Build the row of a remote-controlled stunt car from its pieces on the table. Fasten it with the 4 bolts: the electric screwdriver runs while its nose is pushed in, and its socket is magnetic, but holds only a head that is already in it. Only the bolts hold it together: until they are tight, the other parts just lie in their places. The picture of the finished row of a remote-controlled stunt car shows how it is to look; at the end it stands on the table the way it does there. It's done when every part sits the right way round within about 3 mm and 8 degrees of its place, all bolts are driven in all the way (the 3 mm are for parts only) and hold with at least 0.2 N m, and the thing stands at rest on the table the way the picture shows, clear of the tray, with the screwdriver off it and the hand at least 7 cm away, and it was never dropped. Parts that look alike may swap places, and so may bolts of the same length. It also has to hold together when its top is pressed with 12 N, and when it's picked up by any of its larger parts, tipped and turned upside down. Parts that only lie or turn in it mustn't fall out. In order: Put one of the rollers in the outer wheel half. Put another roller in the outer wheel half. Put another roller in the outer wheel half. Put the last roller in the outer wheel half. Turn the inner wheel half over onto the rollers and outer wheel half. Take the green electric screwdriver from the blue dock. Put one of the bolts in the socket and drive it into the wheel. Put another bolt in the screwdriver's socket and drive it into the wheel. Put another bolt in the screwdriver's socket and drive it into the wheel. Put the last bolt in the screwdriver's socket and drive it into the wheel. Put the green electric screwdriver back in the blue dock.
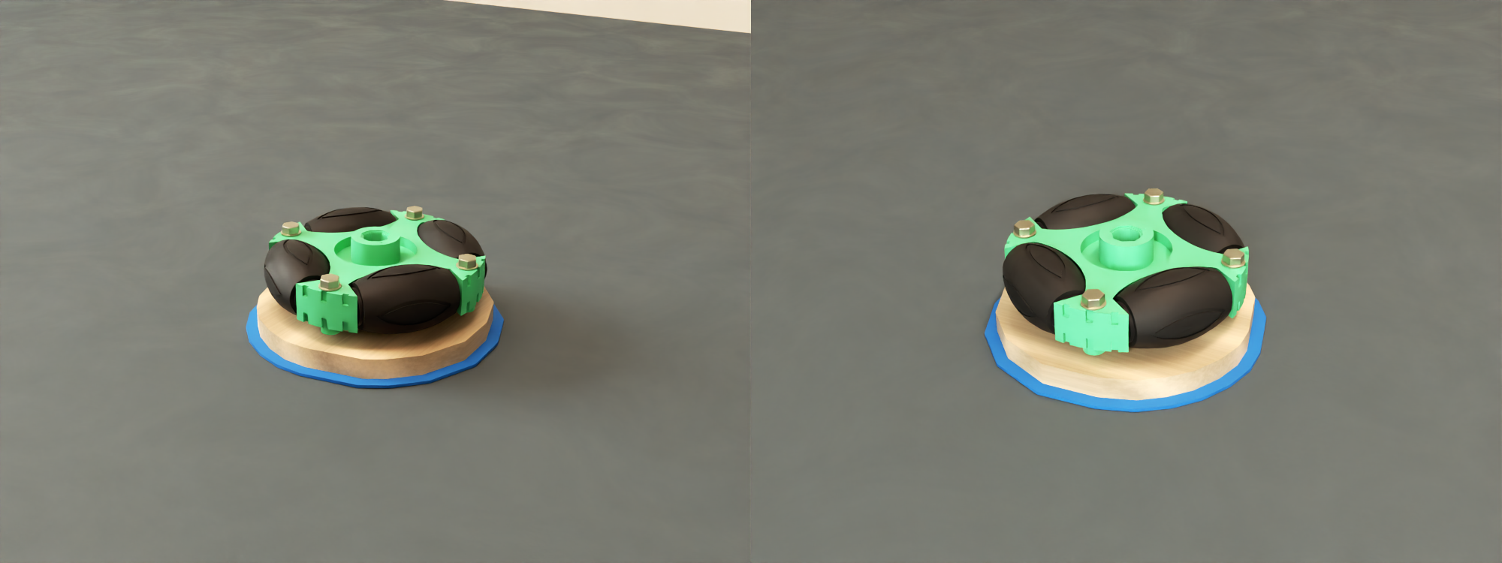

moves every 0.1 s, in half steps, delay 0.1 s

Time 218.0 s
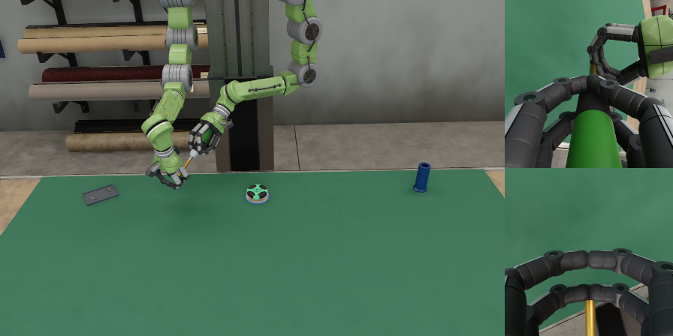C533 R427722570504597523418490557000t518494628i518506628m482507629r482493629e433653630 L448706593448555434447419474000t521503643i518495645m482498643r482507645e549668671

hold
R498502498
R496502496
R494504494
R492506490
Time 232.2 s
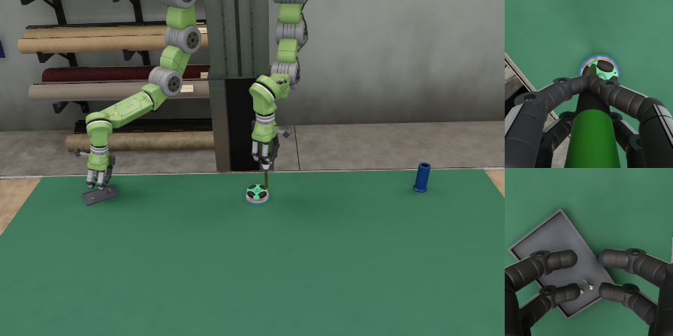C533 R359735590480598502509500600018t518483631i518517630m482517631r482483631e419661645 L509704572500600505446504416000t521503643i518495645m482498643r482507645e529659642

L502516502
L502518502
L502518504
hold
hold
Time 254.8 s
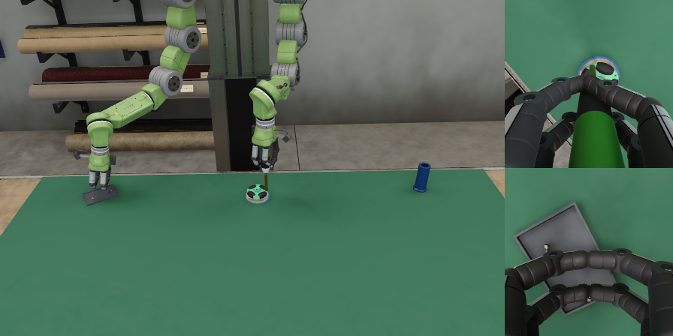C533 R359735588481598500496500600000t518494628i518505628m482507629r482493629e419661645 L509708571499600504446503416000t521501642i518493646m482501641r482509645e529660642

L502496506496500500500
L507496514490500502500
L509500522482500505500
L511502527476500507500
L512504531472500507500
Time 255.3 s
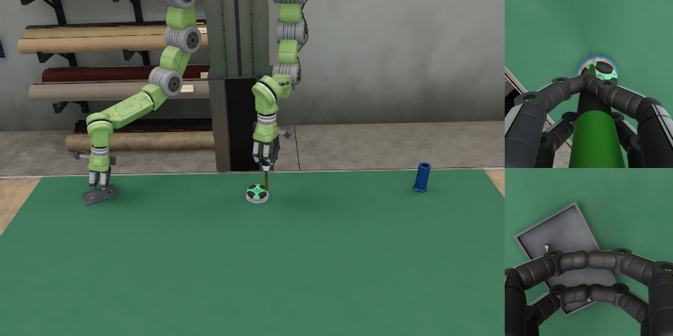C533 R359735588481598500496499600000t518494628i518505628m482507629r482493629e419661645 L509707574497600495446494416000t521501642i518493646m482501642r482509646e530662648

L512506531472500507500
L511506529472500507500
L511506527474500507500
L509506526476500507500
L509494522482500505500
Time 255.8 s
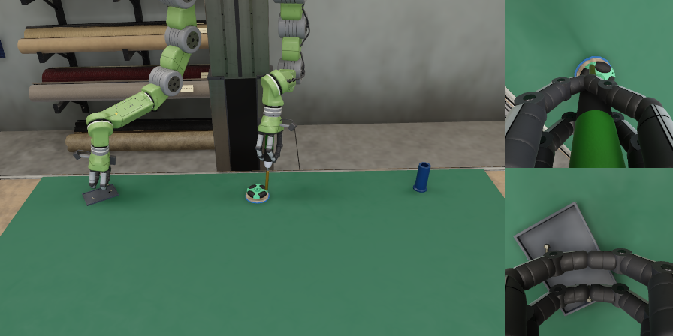C533 R359735588481598500496500600000t518494628i518505628m482507629r482493629e419661645 L511709580489595472447471420000t521501642i518493646m482501642r482509646e536665669

L507478516490500502500
L504470510t497475482
L502468506
L502476504
hold
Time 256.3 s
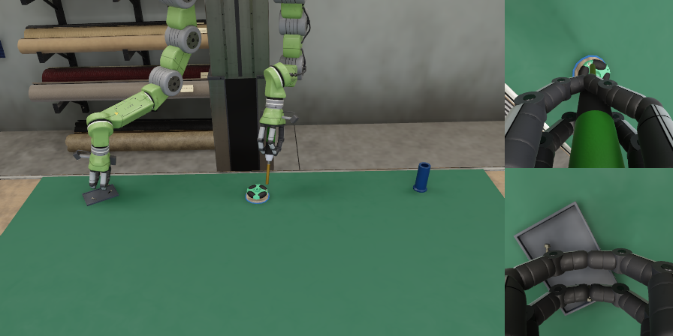C533 R359735588481598500496500600000t518494628i518505628m482507629r482493629e419661645 L512703583488593466448465422000t521501642i518493646m482501642r482509646e538665677

hold
hold
hold
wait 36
R502496502 L494498504498500500500
R508490500502496498500 L480498507494504502500
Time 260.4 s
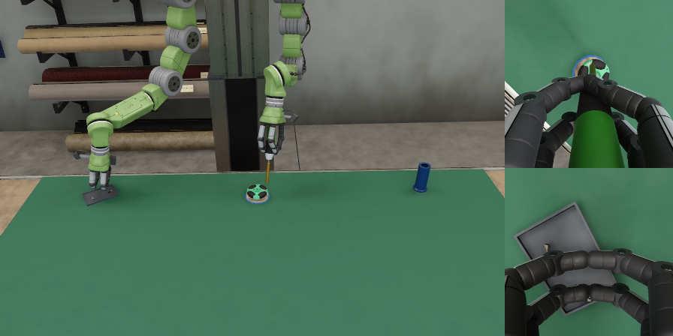C533 R359735588481598500496500600000t518494628i518505628m482507629r482493629e419661645 L512702583488593466447465422000t521501642i518493646m482501642r482509646e538664677

R524484495506490496500 L459500514490510502500
R549480488511480489500 L433500521484514505500
R575482480515470483500 L413498524478518507500
R593484473519464481500 L403500527476520509500
R603488471523460479500 L397502529474522509500
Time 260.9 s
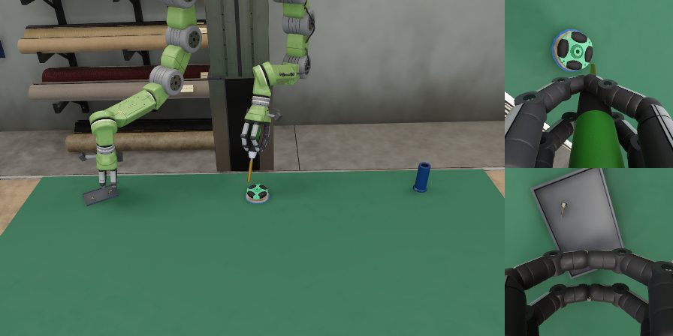C533 R371731585489599506478492597000t518494628i518505628m482507629r482493629e420660643 L496703587481588456441454434000t521501642i518493646m482501642r482509646e543664681

R605490471525458477500 L393502531474522509500
R605492471525458477500 L392502533474522509500
R603492471525458477500 L393502531474522509500
R603492471525458475500 L395502529474524509500
R601490471523458475500 L397502527476524509500
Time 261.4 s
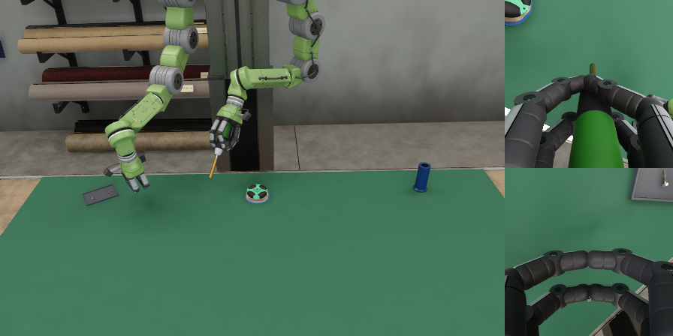C533 R397729577501596526441479578000t518494628i518505628m482507629r482493629e423655631 L467703594465574442434437459000t521501642i518493646m482501642r482509646e551666676

R597488473521462477500 L401504525478522509500
R589488482519466481500 L413504518480518509500
R572488492515474485500 L434506509484514507500
R544488502509486490500 L460506502490510504500
R522492507504494494500 L480504499
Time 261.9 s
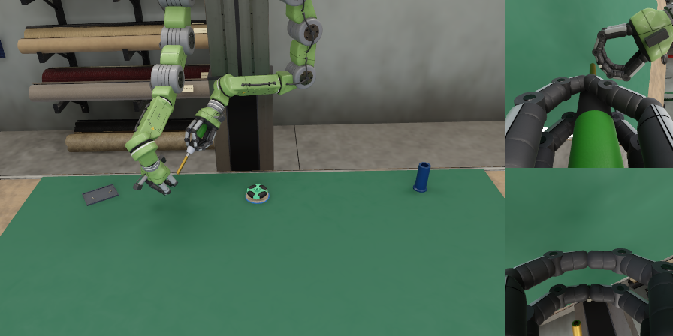C533 R418726571506590544417480552000t518494628i518505628m482507629r482493629e428647616 L444705597452561437433428482000t521501642i518493646m482501642r482509646e546668668

hold
hold
hold
hold
hold
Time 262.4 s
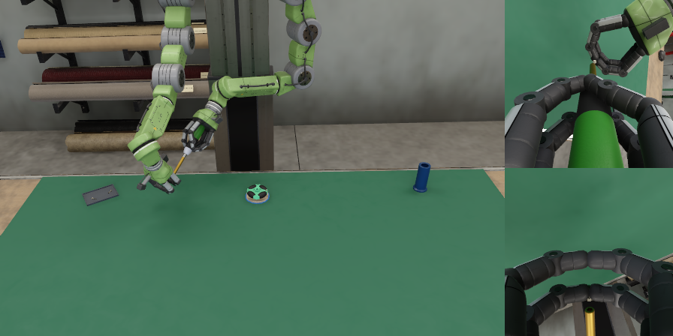C533 R420725572507589545416481551000t518494628i518505628m482507629r482493629e428646615 L442705597451560437433428483000t521501642i518493646m482501642r482509646e544668668

hold
hold
hold
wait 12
L500498502498502500500
R504498502 L500498502494508492500
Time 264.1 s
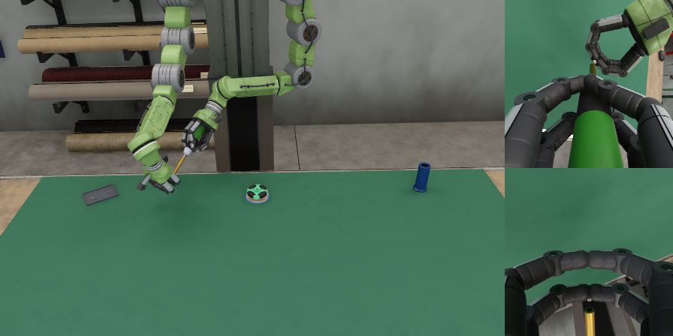C533 R420725572507589545416481551000t518494628i518505628m482507629r482493629e428646615 L442705597450560437433428483000t521501642i518493646m482501642r482509646e544668668

R506500504 L502498502487514483500
R506500504 L502498502489512487500
R506498504 L502498502496504494500
hold
hold
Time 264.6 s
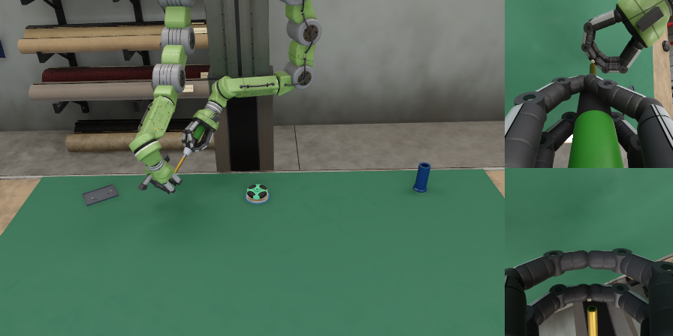C533 R421725572507589545416481551000t518494628i518505628m482507629r482493629e429647616 L442706597451560437426433493000t521501642i518493646m482501642r482509646e544668668

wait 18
R502498504
R502496506
R502494510
R505492512
R507494512
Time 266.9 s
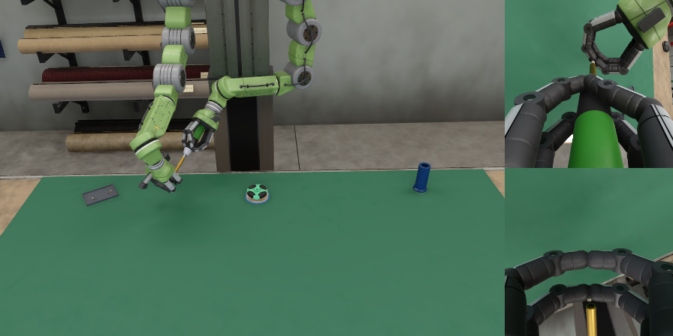C533 R421725573507589545416481551000t518494628i518505628m482507629r482493629e429647617 L442706597451560437426433493000t521501642i518493646m482501642r482509646e544668668

R504496508
R502496506
hold
R502498504
hold
R502500504
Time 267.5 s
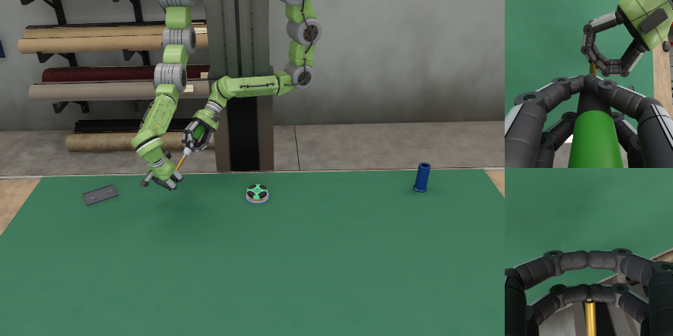C533 R422724575507589545416481551000t518494628i518505628m482507629r482493629e429647619 L442706597451560437426433493000t521501642i518493646m482501642r482509646e544668668

hold
R502498504498500502500
R502496502494498502500
R502496502492498504500
R502496502490498504500
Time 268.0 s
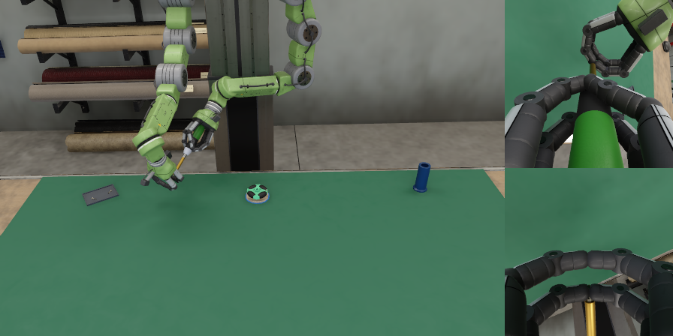C533 R422724575506590543416481551000t518494628i518505628m482507629r482493629e430648620 L442706597451561437426433492000t521501642i518493646m482501642r482509646e544668668

R502496502490496504500
R502494500490496504500
R502494500492498504500
R502496502
hold
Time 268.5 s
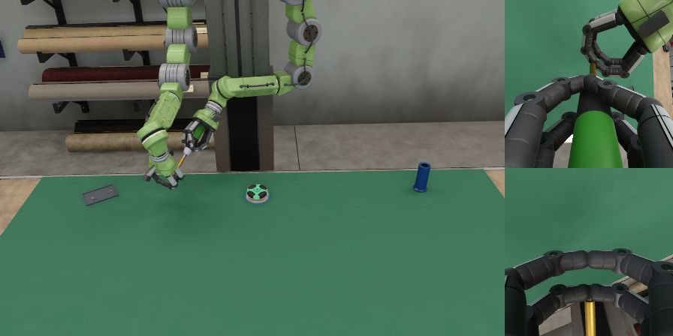C533 R422723574501594535416482551000t518494628i518505628m482507629r482493629e432650626 L442705597451560437426433493000t521501642i518493646m482501642r482509646e544668668

L500498502
R500500500
R498502498
R496504496
R494506494 Li500545462
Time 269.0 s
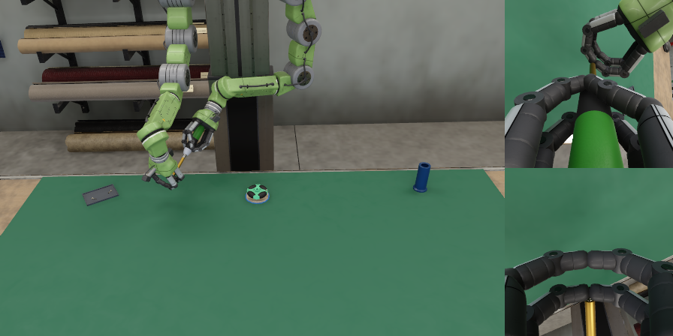C533 R422724574501593536416482551000t518494628i518505628m482507629r482493629e432650626 L442706597451561437426433492000t521501642i518493646m482501642r482509646e544668668

R494506490
R494508492t500505498i500493497m500492496r500508496
R496504492r500509496
R498502498t500506497i500492496m500491495r500510495
Ri500491495m500490494
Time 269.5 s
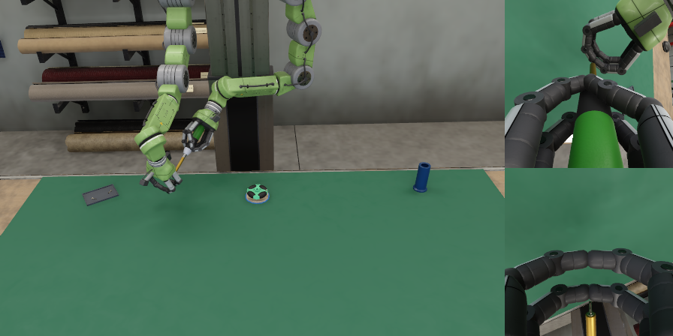C533 R420726572501593536416482551000t518494629i518506629m482506629r482494629e431650623 L442706597451560437426433492000t521501642i518493646m482501642r482509646e544668668

Rt500506497i500490495r500510494
hold
Rr500511494
Rt500507496i500490494m500489494
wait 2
Rt500507496
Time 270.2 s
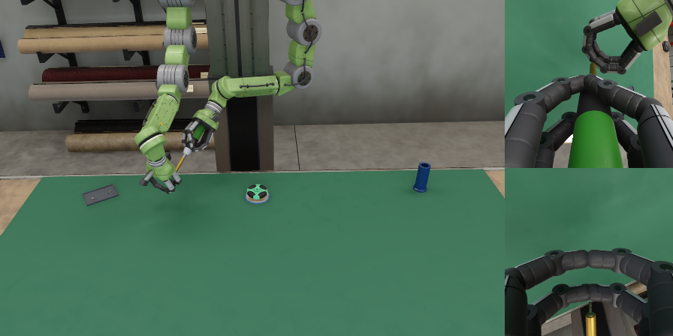C533 R420726572501593536416482551000t518494630i518505629m482505629r482495629e431650623 L442706597451560437426433493000t521501642i518493646m482501642r482509646e544668668

hold
hold
hold
hold
Ri500489494
hold
hold
hold
Rm500489494
hold
Rr500511493
Rt500508495r500511493
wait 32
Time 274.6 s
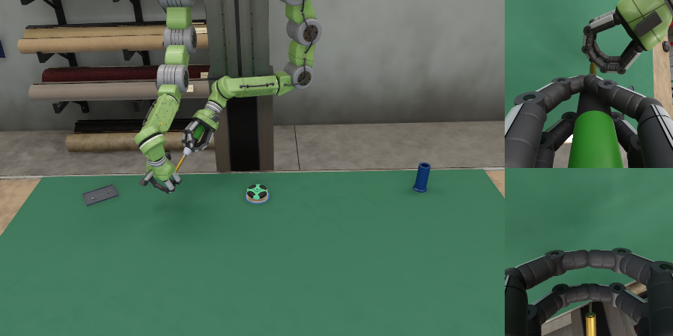C533 R420726572501593536416482551000t518495630i518505629m482504630r482495630e431650623 L442706597451560437426433493000t521501642i518493646m482501642r482509646e544668668

hold
hold
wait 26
R498500502498500500500t500507496i500490494m500490494r500510494 L506496502
R486502501496502502500t500503498i500495497m500495497r500505497 L516492501504500498500
R468504502494506504500t500497500i500502500m500503500r500498500 L532486494512498491500
